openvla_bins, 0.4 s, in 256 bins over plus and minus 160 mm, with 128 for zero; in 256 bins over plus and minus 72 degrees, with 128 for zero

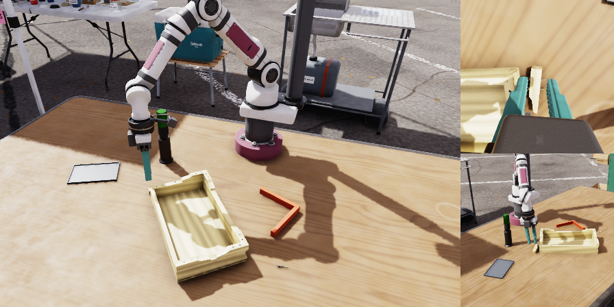R -239 58 1012, 0 88 47, -22 -46 86, 23. Camera 688, 2 -83 -56

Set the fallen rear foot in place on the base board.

128 148 138 128 128 128 72
